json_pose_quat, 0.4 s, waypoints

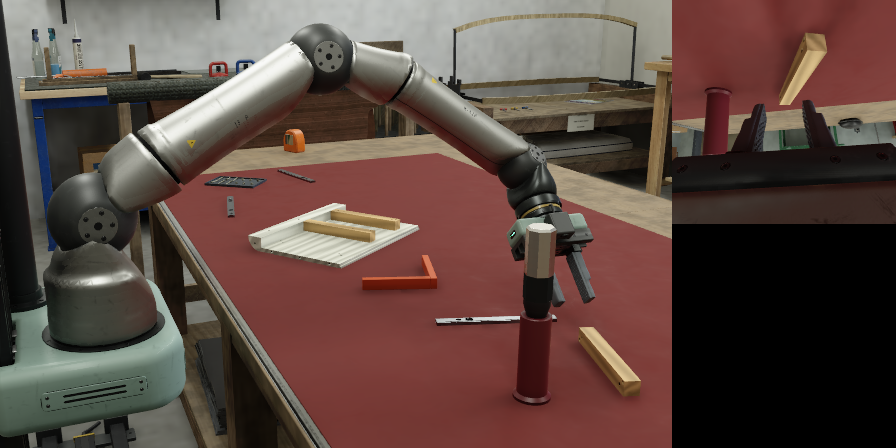R 671 -201 82, -6 -71 -70, 100 -7 0, 38. Base. Camera -14 -1066 496, 34 90 -28, 93 -36 -2
{"arm": {"position": [0.671, -0.201, 0.082], "rotation": [0.262, 0.675, 0.628, -0.286], "gripper": 0.038}, "base": [0.000, 0.000, 0.000]}

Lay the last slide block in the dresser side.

{"arm": {"position": [0.688, -0.241, 0.055], "rotation": [0.233, 0.738, 0.550, -0.314]}}
